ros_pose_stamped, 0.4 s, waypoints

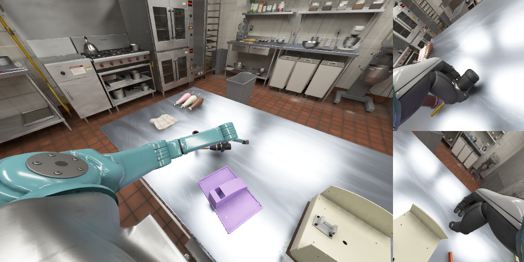R 609 -261 245, 0 0 -100, 100 -1 0, 25, tips 15 27 124, 21 67 125, 4 67 125. L 616 273 34, 0 0 -100, -77 -64 0, 30, tips 15 -24 124, 21 -68 125, 4 -69 125. Base. Head 41 40. Camera 151 56 567, 58 50 -65, 65 -76 0
right_pose: {position: {x: 0.6085, y: -0.2611, z: 0.2447}, orientation: {x: 0.709, y: 0.705, z: 0.000, w: 0.002}}
right_gripper: {position: 0.0253}
right_thumb: {thumb_x: 0.0148, thumb_y: 0.0268, thumb_z: 0.1240}
right_index: {index_x: 0.0208, index_y: 0.0670, index_z: 0.1253}
right_middle: {middle_x: 0.0036, middle_y: 0.0672, middle_z: 0.1254}
left_pose: {position: {x: 0.6155, y: 0.2733, z: 0.0342}, orientation: {x: -0.905, y: 0.426, z: -0.001, w: 0.001}}
left_gripper: {position: 0.0298}
left_thumb: {thumb_x: 0.0153, thumb_y: -0.0238, thumb_z: 0.1241}
left_index: {index_x: 0.0207, index_y: -0.0680, index_z: 0.1253}
left_middle: {middle_x: 0.0039, middle_y: -0.0692, middle_z: 0.1255}
base: {forward: 0.0000, left: 0.0000, turn_left: 0.000}
head: {pan: 0.711, tilt: 0.702}

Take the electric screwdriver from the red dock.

right_pose: {position: {x: 0.6082, y: -0.2612, z: 0.2450}, orientation: {x: 0.709, y: 0.705, z: 0.000, w: 0.002}}
right_gripper: {position: 0.0257}
right_thumb: {thumb_x: 0.0149, thumb_y: 0.0267, thumb_z: 0.1240}
right_middle: {middle_x: 0.0036, middle_y: 0.0667, middle_z: 0.1256}
left_pose: {position: {x: 0.6166, y: 0.2745, z: 0.1689}, orientation: {x: -0.905, y: 0.425, z: -0.001, w: 0.002}}
left_gripper: {position: 0.0147}
left_thumb: {thumb_x: 0.0166, thumb_y: -0.0382, thumb_z: 0.1212}
left_index: {index_x: 0.0202, index_y: -0.0584, index_z: 0.1225}
left_middle: {middle_x: 0.0041, middle_y: -0.0649, middle_z: 0.1233}
base: {forward: 0.0000, left: -0.0002, turn_left: 0.000}
head: {pan: 0.709, tilt: 0.702}
